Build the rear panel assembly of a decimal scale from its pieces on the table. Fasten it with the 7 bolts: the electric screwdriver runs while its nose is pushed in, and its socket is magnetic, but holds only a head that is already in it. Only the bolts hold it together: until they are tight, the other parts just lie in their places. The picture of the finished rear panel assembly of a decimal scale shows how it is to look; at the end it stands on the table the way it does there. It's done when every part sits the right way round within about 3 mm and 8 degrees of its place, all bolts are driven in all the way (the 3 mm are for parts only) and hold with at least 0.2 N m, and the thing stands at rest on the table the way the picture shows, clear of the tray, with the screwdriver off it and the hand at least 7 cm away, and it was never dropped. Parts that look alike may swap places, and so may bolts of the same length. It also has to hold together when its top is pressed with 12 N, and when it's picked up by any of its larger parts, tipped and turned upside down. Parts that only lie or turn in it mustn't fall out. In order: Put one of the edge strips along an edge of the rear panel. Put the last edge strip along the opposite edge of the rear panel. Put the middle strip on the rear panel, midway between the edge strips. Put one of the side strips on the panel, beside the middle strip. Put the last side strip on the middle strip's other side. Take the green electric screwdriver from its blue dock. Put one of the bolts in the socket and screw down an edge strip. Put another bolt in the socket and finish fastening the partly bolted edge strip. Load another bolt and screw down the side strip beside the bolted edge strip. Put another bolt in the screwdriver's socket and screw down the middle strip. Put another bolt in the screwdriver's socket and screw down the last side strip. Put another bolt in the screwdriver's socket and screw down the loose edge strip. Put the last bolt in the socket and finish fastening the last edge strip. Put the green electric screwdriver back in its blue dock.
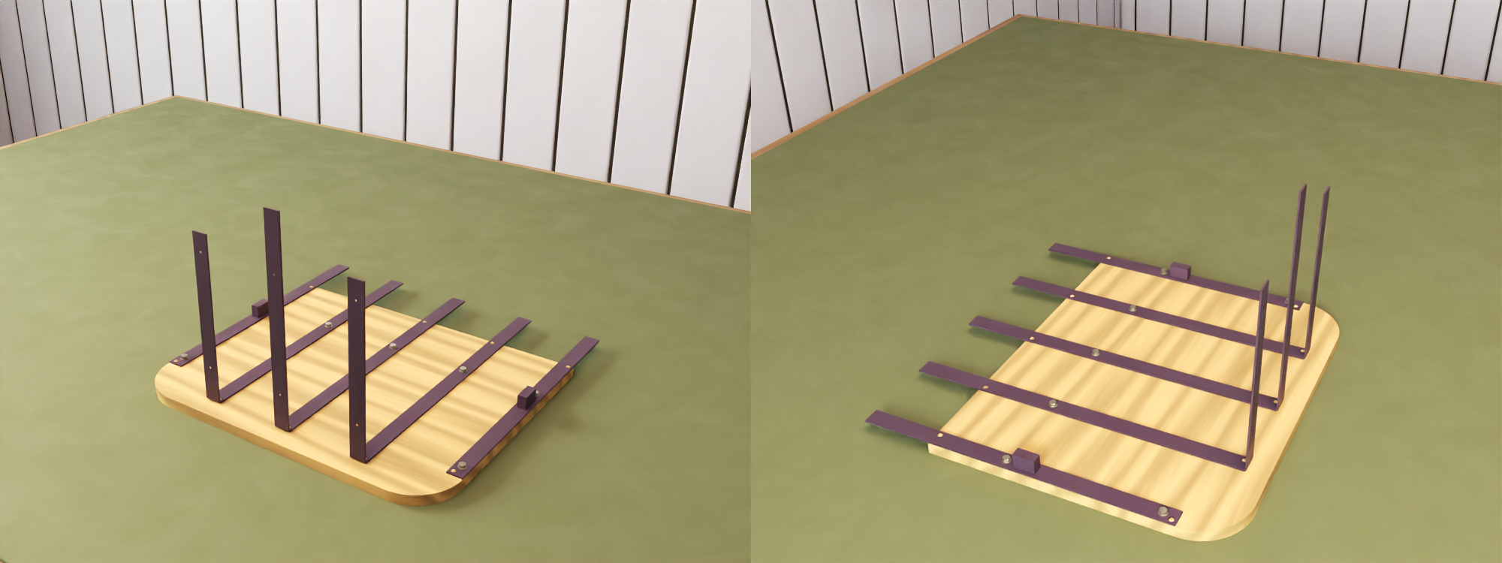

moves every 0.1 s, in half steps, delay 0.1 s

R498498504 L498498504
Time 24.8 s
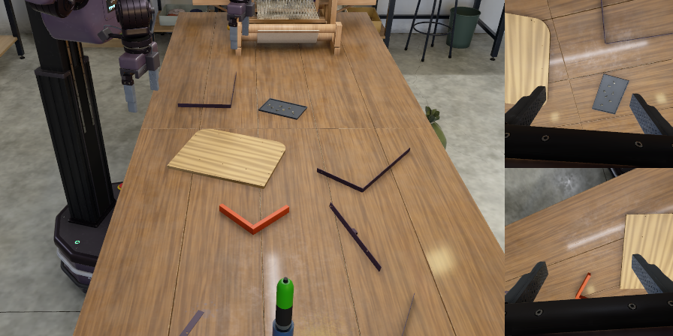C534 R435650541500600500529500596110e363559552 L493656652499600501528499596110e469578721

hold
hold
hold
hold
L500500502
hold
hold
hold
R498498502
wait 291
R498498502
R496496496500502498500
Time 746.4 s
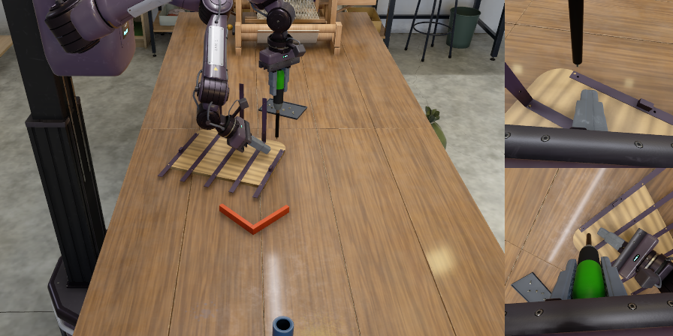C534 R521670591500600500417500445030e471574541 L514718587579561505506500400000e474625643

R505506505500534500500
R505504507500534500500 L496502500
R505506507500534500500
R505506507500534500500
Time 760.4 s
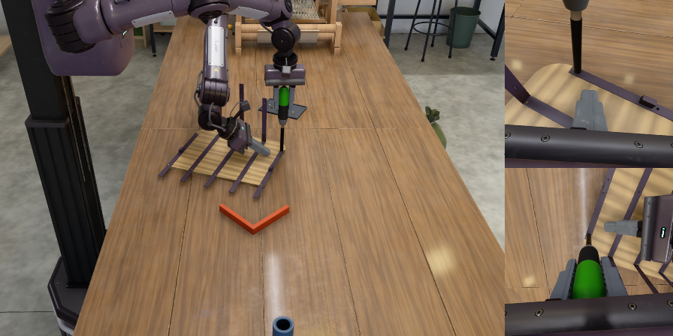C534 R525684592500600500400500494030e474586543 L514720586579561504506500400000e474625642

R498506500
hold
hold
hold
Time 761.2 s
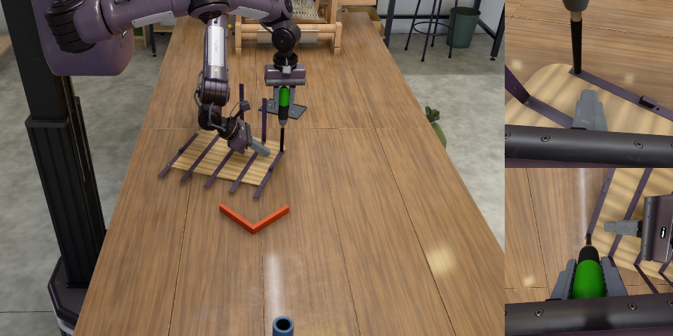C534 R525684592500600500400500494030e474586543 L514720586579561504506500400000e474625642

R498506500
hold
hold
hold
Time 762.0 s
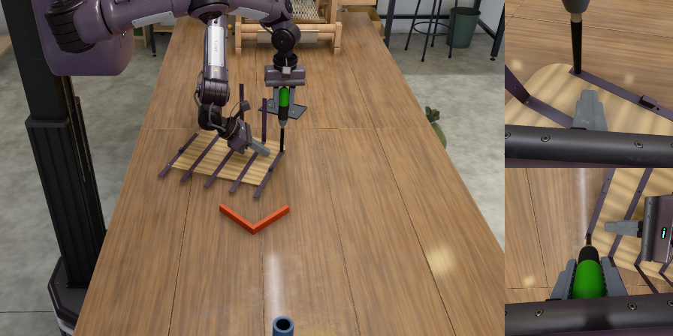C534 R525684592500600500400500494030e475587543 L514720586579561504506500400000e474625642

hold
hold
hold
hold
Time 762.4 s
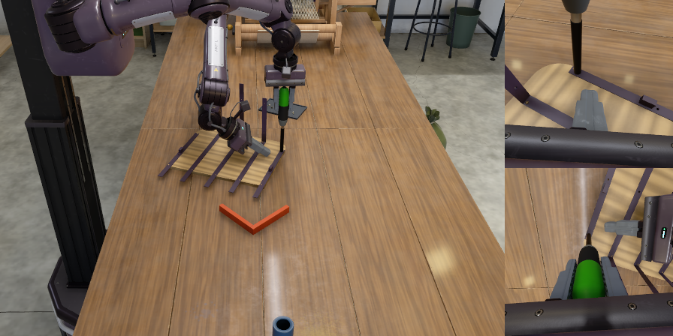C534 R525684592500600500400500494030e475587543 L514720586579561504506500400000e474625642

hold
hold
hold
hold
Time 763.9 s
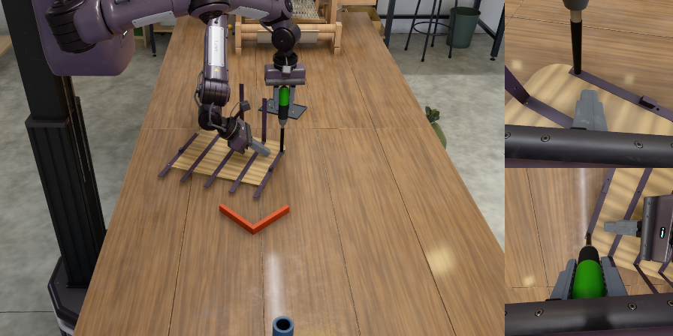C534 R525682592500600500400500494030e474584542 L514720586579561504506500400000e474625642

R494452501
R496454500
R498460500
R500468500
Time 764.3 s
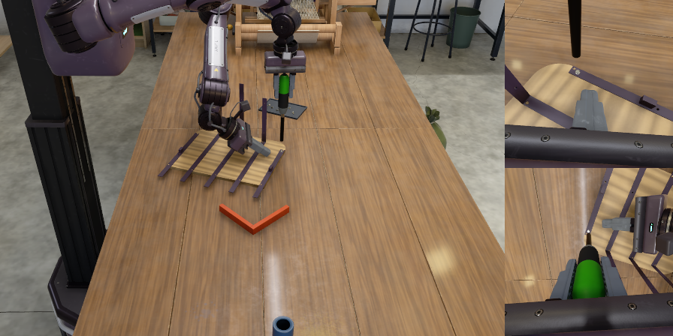C534 R524672592500600500400500494030e473579541 L514720586579561504506500400000e474625642

R500482500
hold
hold
hold
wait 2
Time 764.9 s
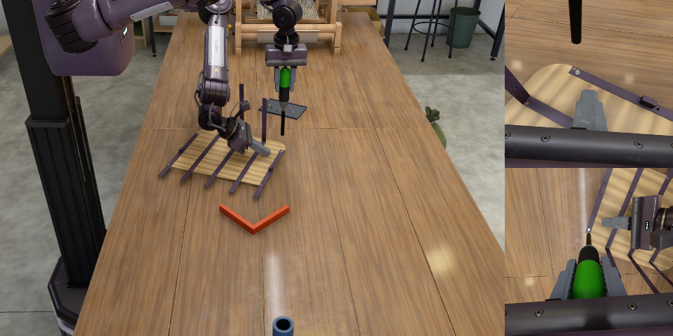C534 R525669592500600500400500494030e473578542 L514720586579561504506500400000e474625642

hold
hold
hold
hold
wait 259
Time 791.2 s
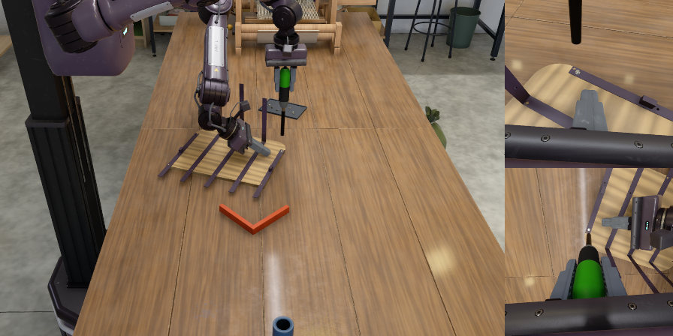C534 R525669592500600500400500494030e473578542 L514720586579561504506500400000e474625642

hold
hold
hold
hold
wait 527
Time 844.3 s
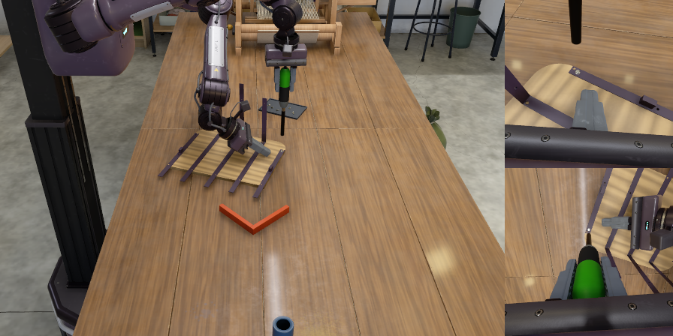C534 R525669592500600500400500494030e473578542 L514720586579561504506500400000e474625642

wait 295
R496496500 L498498502
R498484498500500498500 L498478502
R498472496 L498452502498496502500
R497462494500502496500 L497432506483482504500
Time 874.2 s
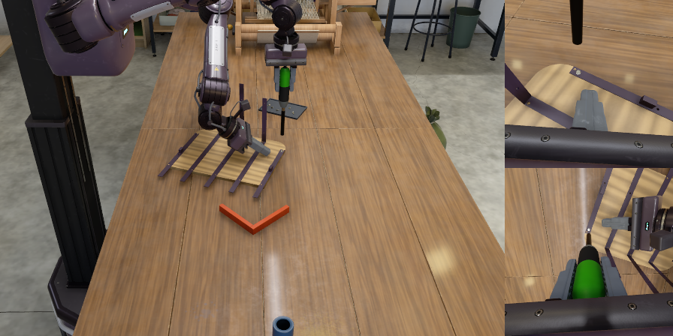C534 R525667592501600500400501494030e472577541 L514717587579561504506500400000e474624645

R497454494501502494500e491474495 L499420512469470506514
R499446492499500494500 L500412518459460507506e491520557
R499444492499500494500 L502412520457456509507
R499454494 L500430514463462508500e498496518
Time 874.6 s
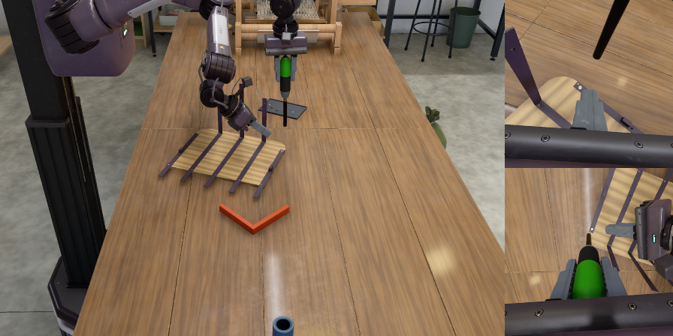C534 R525657590505600500400505495030e469570538 L514699589574567507530476408000e472628657

R497466492500502496500 L499448506473472505500e524424487
R499470492 L499454506479476504500e530400481
R499468492500500496500 L499456510479476504500e519422494
R499458494501500494500 L500454516471470507500e509438513
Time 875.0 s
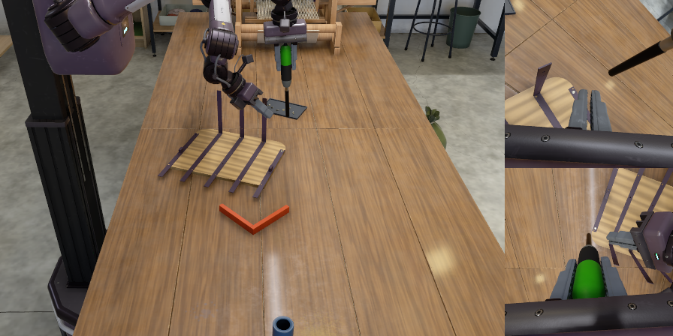C534 R525650588507600500400507496030e468566536 L515687592569572508550460423004e477612656

R499444494499500494500e480466502 L505442529463460508504e502432534
R499434490499502494500 L510450550457452509500e494430554
R497432488499502492500e478462495 L518472569456448511503e486436569
R499438478501502492500 L521490583460444512500e479448574
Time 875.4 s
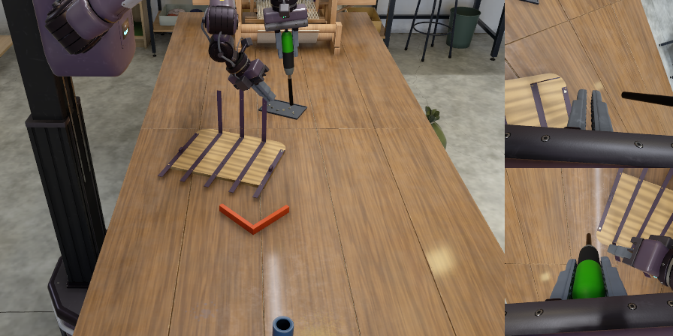C534 R526638586512599500401512496030e462559534 L517678600563578507572446457008e475598667

R502440468501502490500e481466476 L524496589463442510500e476466572
R499458456499500492500 L524504589465442508500
R500464446499500492500 L524500589469442508500
R503472440501502490500 L524498589469440508500
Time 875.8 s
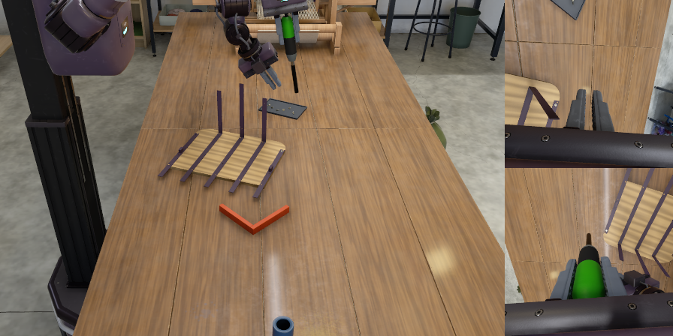C534 R526627579519598500402519497030e457553526 L523677620553584510584446509008e469595683

R501486438501502492500 L522502589471440509505e470510553
R502492434499502492500e483498452 L522500587471440509500
R502496432499502492500 L524500589469440508503
R502496434501500492500 L524500589469440506500
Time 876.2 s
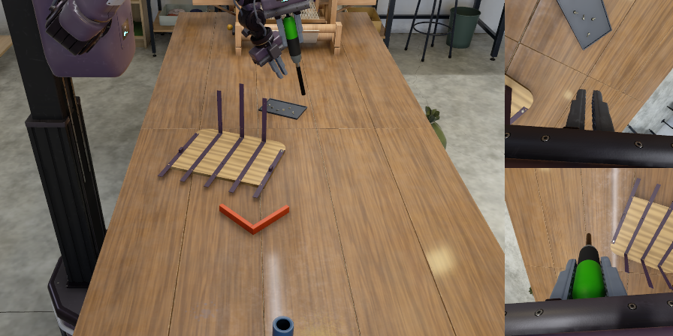C534 R528624565525597500403525498030e453552514 L529677639542590512571459557008e462596695

R499500436501500494500 L522502589471440507500
R501496436501502492500 L524498587473440509500
R501496436499502492500 L524498587473438509500
R499496437499500492500e478506463 L521504581477436507500
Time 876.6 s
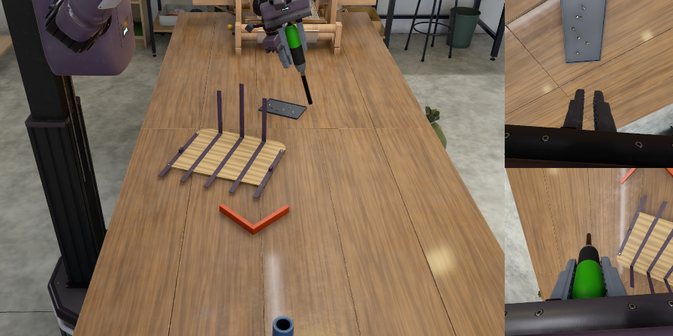C534 R529624551531595500405531499030e448554502 L535678659531595508537480591011e456599702

R499498439501502494500 L518516573481436508500
R499496443501502494500 L512540556485436508500
R500498446499500494500 L506566537489434509500
R502500452501500494500 L501582522491434509500e530534463
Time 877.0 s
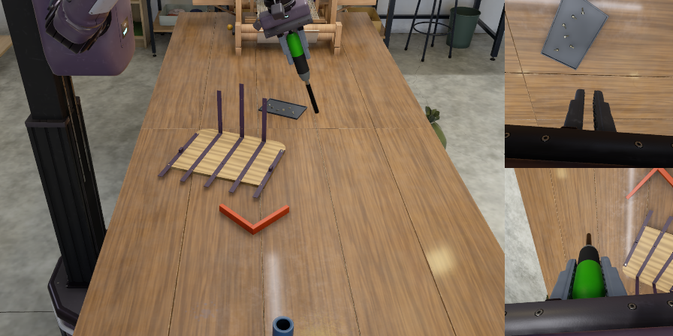C534 R529624538535594500406535500030e443556494 L538684674521597508489494599011e458604699

R501504456501502494500e485510476 L500586518491436507500
R499506460501502494500 L500578516491442505500
R498508468 L499570512491448505500
R497514473500500496500e500524480 L497564512493454505500
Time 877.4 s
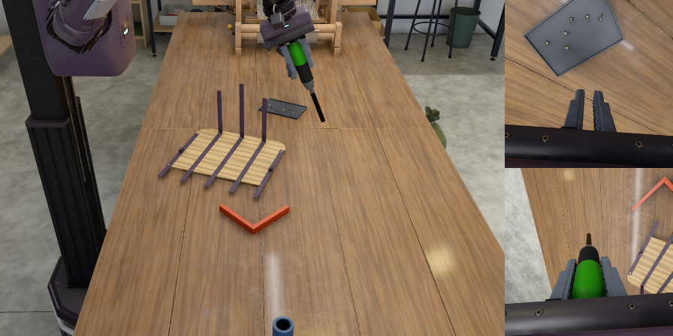C534 R530626528539592500408539501030e439558488 L539703678511599509445499584011e464612692

R501512478 L499552508493460505500
R498512480498500496500 L497542508496468504500
R498510484 L497532506498476502500
R495504489 L496518504498484502500
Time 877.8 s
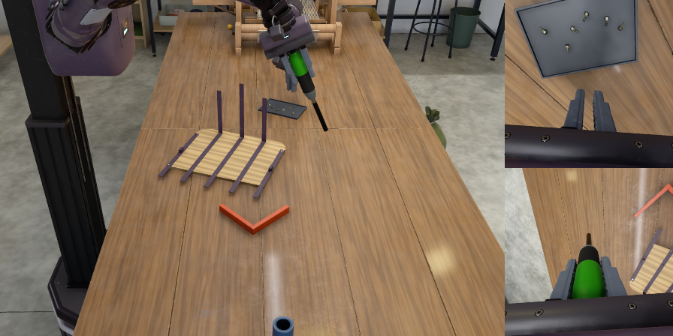C534 R530629523542591500409542500030e438562484 L539714680505600507424499565011e467618684

L496506502
hold
hold
hold
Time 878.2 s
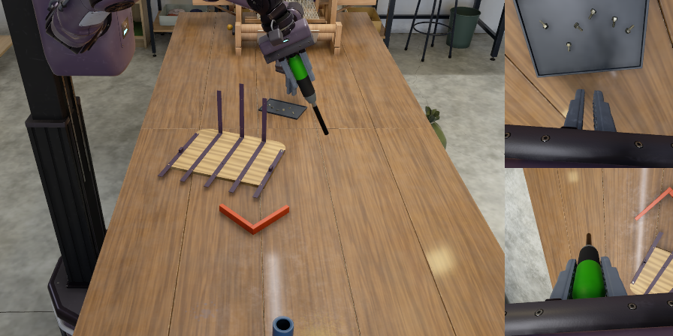C534 R530630523542591499409542500030e438562484 L539716681504600506421499561011e467619683

hold
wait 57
B500495500
B500483500
B499471500
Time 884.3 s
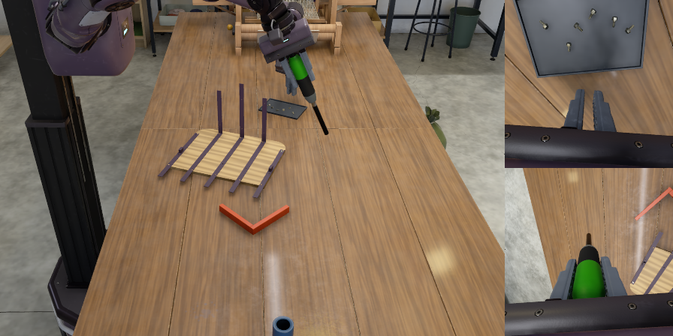C534 R530629522542591499409542500030e438562481 L539717680504600506421499561011e467619680

B499467500
B499473500
hold
hold
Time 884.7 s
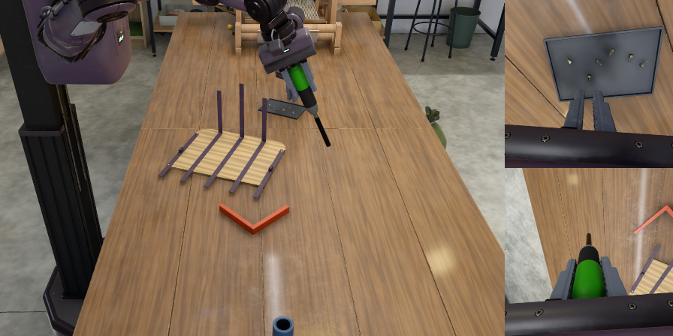C534 R530630506542591500409542501030e437562470 L539715665504600507421499561011e467619669

R497492526
hold
hold
hold
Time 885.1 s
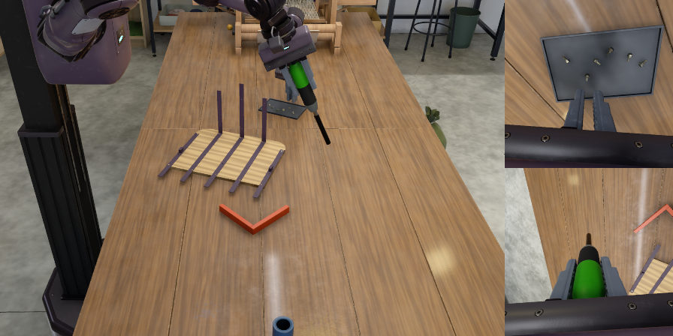C534 R530629512542591499409542500030e438562471 L538717669504600506420499561011e466619670

R497498490502500498500
hold
hold
R497496506
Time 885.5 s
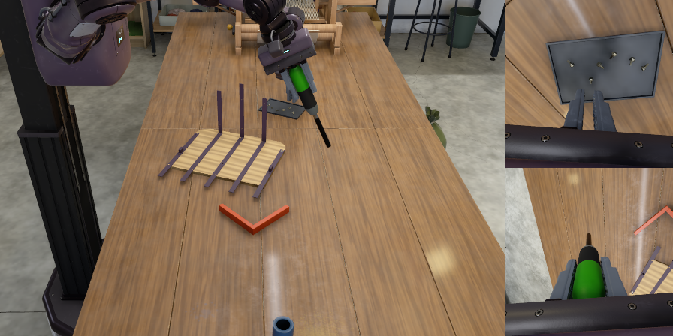C534 R530630509542591500409542501030e437563470 L539716667504600507421499561011e467619670

hold
hold
L496496498
hold
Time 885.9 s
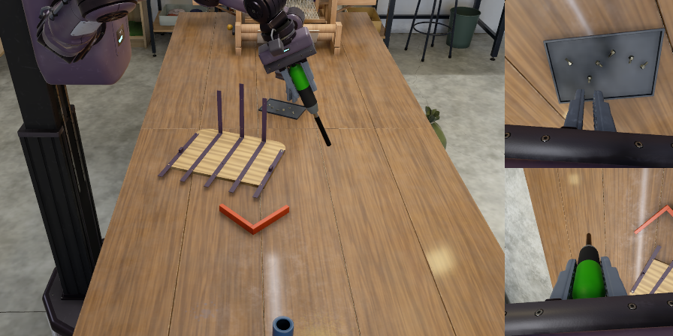C534 R530630509542591500409542500030e437562470 L538716668504600506421499561011e467619670

hold
hold
hold
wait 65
L494504499
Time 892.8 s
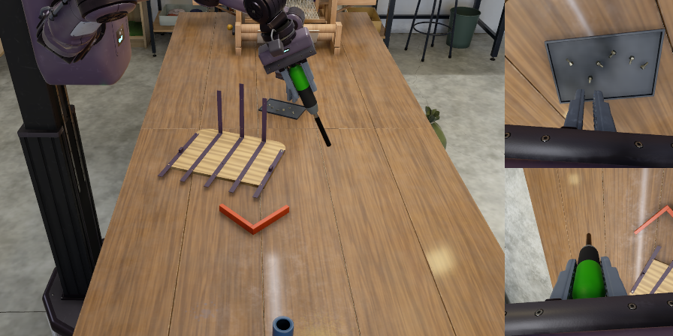C534 R530630509542591500409542500030e437563470 L539716667504600506421499561011e467619670

L491514495
L491520495
L493522495
L496518500
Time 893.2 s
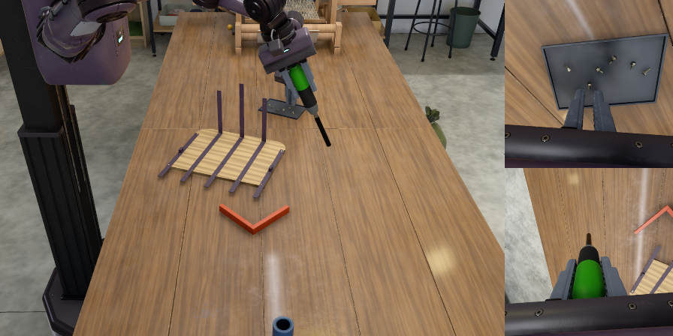C534 R530630509542591500409542500030e437563470 L538720666504600506421499561011e466621668

L500510504
L498504504
hold
L496498500
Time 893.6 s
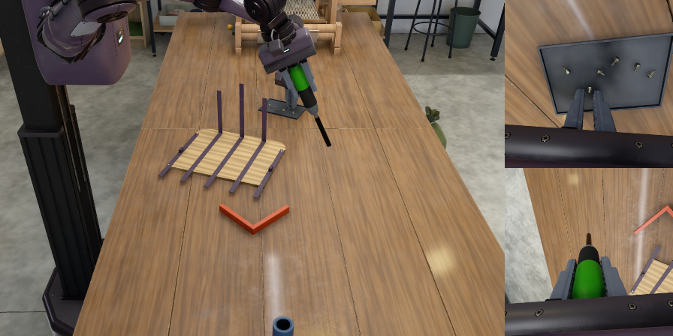C534 R530630509542591500409542500030e437563470 L538722667504600506421499561011e467622667

hold
hold
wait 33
L494502499
L494504499500500500497
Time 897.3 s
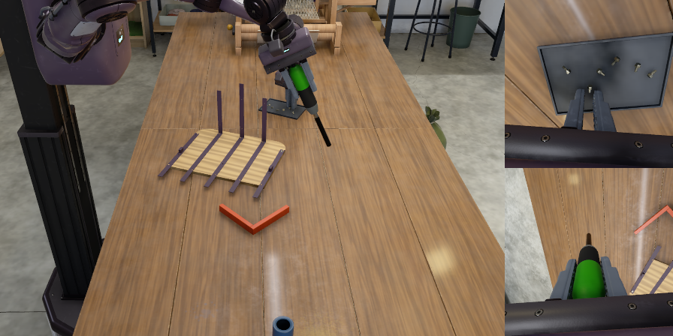C534 R530630509542591500409542500030e437563470 L538723667504600506421499561011e467623667

L496502500500500500509
hold
hold
hold
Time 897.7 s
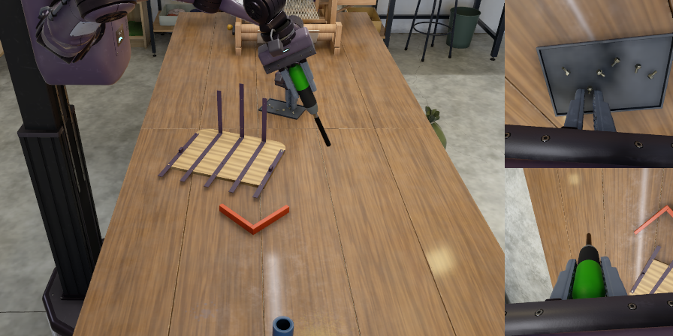C534 R530630509542591500409542500030e437563470 L538723667504600506421499561010e467623666

L496500502500500500497
hold
hold
hold
L494500501500500498497
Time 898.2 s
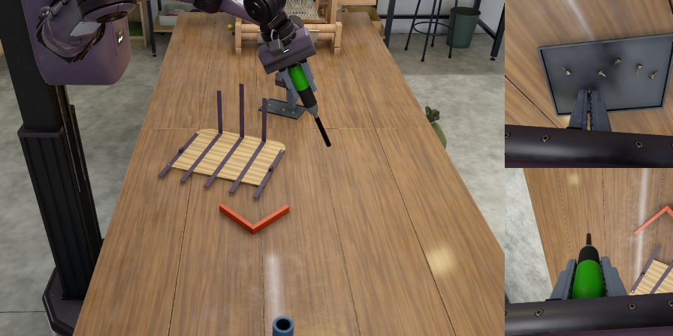C534 R530630509542591500409542500030e437563470 L538723667504600506421499561004e467623666

hold
hold
hold
hold
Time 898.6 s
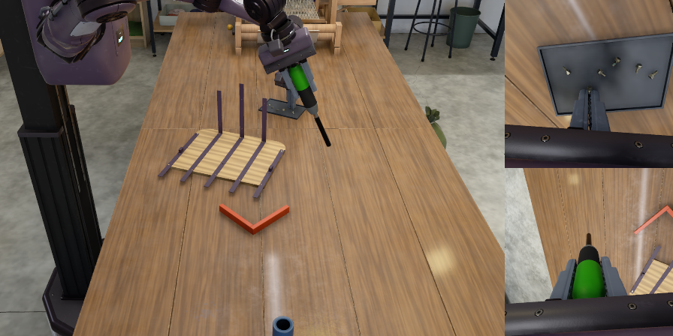C534 R530630509542591500409542500030e437563470 L538723667505600506421500561002e467623667

L494500499500500502509
hold
hold
hold
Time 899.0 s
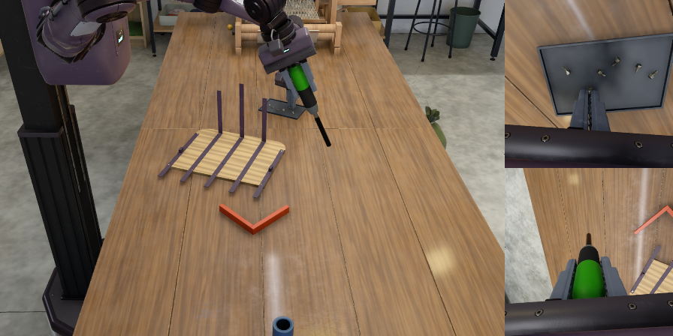C534 R530630509542591500409542500030e437563470 L538723667504600506421499561002e467623666

hold
hold
hold
hold
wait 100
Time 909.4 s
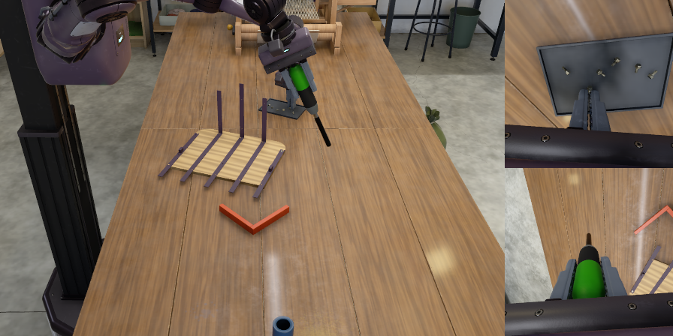C534 R530630509542591500409542500030e437563470 L538723667504600506421499561002e467623666

hold
hold
hold
hold
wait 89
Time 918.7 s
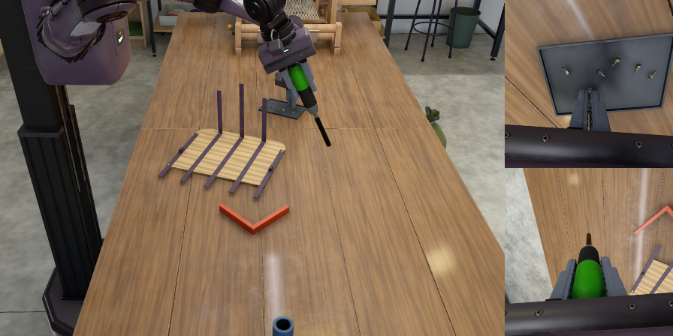C534 R530630509542591500409542500030e437563470 L538723667504600506421499561002e467623666

hold
hold
hold
hold
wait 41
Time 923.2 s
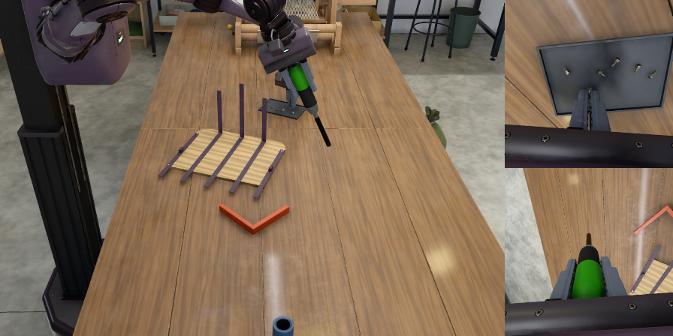C534 R530630509542591500409542500030e437563470 L538723667504600506421499561002e467623666

hold
hold
hold
hold
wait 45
